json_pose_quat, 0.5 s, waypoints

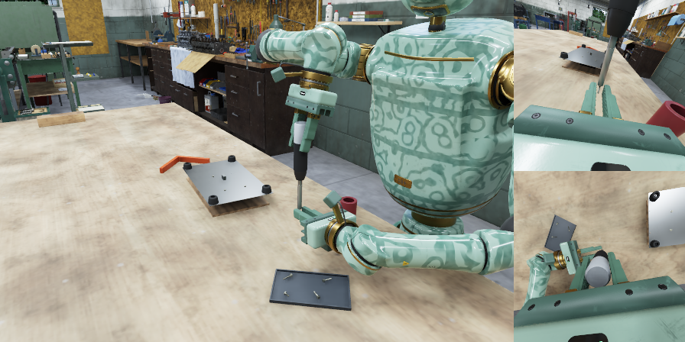R 503 2 995, 26 0 -96, 0 -100 0, 31. L 499 13 830, 0 -100 -9, -100 0 0, 12. Base. Camera 958 655 1251, -44 -82 -37, -88 48 -2
{"right": {"position": [0.503, 0.002, 0.995], "rotation": [0.001, -0.991, 0.000, -0.133], "gripper": 0.031}, "left": {"position": [0.499, 0.013, 0.830], "rotation": [0.477, 0.524, -0.521, 0.476], "gripper": 0.012}, "base": [0.000, 0.000, 0.000]}

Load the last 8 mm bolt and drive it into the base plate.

{"right": {"position": [0.501, -0.010, 1.022], "rotation": [0.001, -0.991, 0.000, -0.134], "gripper": 0.000}, "left": {"position": [0.525, 0.056, 0.827], "rotation": [0.296, 0.422, -0.712, 0.476]}}
